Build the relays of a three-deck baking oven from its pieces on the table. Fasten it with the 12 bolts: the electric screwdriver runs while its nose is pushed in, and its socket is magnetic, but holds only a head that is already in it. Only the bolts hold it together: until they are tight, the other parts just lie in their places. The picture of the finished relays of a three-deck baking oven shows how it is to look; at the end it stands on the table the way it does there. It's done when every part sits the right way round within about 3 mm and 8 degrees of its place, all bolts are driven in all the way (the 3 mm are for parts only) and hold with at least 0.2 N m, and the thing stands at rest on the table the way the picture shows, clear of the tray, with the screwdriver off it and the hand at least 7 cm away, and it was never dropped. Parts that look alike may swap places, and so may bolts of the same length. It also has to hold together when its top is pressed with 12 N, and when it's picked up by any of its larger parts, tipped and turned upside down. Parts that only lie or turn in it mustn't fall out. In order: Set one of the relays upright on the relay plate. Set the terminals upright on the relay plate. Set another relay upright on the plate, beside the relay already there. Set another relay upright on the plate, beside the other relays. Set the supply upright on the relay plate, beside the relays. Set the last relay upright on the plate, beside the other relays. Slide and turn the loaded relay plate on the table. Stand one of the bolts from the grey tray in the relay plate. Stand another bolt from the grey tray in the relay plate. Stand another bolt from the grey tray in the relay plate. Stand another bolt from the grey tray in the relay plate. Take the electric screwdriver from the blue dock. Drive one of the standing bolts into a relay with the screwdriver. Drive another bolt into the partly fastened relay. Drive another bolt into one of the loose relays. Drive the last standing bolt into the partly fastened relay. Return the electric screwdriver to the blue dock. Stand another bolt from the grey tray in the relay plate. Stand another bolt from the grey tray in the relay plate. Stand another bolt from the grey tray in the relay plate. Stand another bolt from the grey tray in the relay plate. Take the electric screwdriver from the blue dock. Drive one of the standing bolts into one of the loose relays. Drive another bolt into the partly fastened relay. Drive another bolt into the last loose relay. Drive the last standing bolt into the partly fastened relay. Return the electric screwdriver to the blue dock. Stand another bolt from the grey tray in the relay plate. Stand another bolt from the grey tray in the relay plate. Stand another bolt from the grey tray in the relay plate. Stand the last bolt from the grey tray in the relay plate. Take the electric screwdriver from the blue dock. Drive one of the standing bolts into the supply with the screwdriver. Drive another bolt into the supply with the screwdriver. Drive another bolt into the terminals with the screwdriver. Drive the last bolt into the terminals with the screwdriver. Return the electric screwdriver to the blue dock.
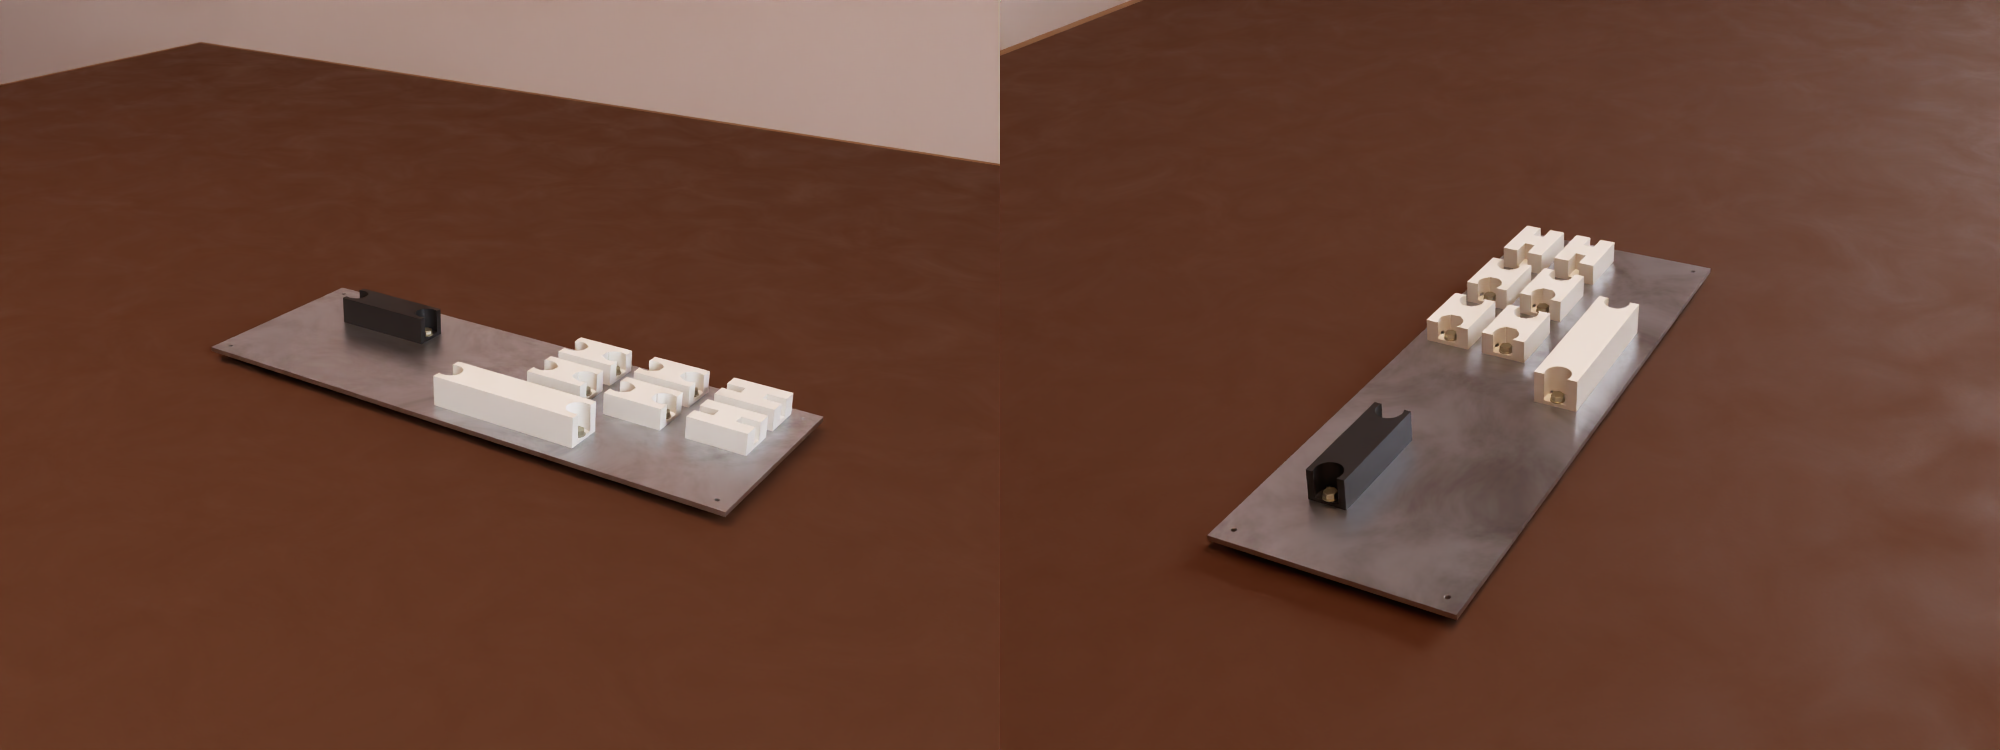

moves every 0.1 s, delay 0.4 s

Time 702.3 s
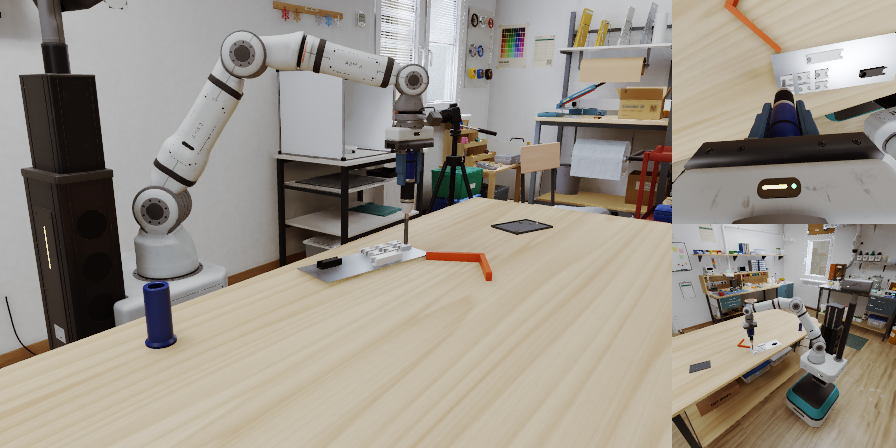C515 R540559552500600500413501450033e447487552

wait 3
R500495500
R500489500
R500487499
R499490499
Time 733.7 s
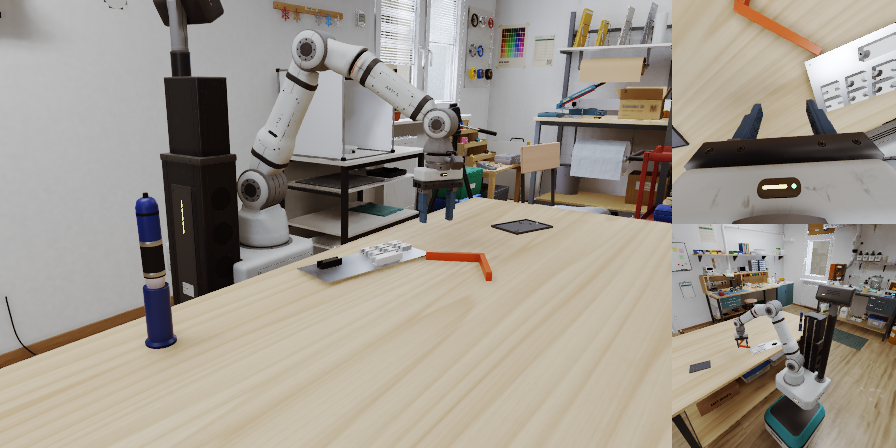C515 R560584560500600500406500465062e484482595

hold
hold
hold
hold
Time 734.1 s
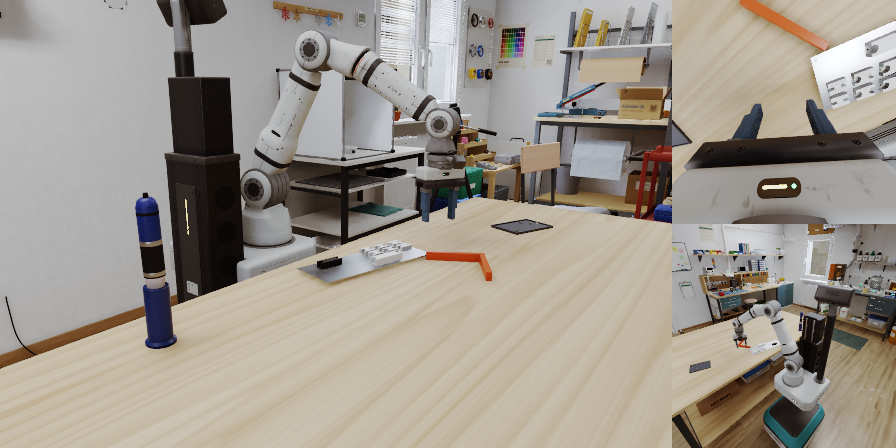C515 R561584561500600500406500465062e486482597

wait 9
R502500501500500500494
R506501504499499499500
R512501509498497498488
R520502516497496497500
R528502522496495496495
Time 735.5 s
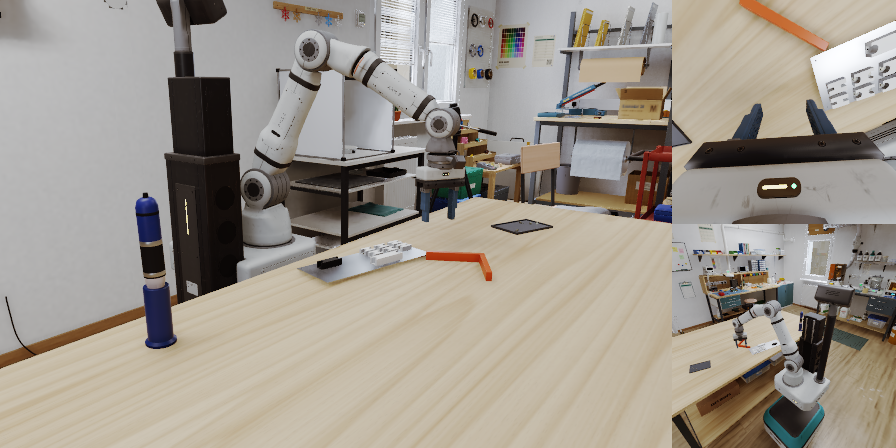C515 R561584561500600500406500465062e486482597

R535504527495494495500
R539504530494493494494
R540505531494493494500
R539504531494493495494
